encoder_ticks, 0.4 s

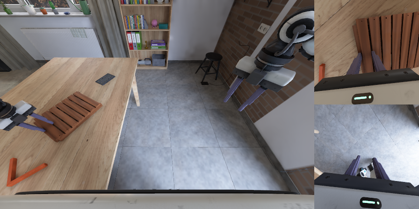R joints 86 62 -71 108 -87 105 95, 425 -313 257, 0 0 -100, -76 -65 0, 50. L joints 81 74 -109 55 -67 60 35, 438 633 44, 15 -9 -99, 86 -48 17, 40. Torso joints 375. Base. Head 0 50. Camera 147 0 580, 64 0 -77, 0 -100 0
3027,2758,1242,3280,1059,3247,3133,50,2969,2894,805,2678,1290,2730,2446,40,375,0,0,2048,2047,2617

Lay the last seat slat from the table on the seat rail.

3027,2758,1242,3280,1059,3248,3133,50,2971,2892,806,2678,1288,2732,2449,40,375,0,0,2048,2047,2618
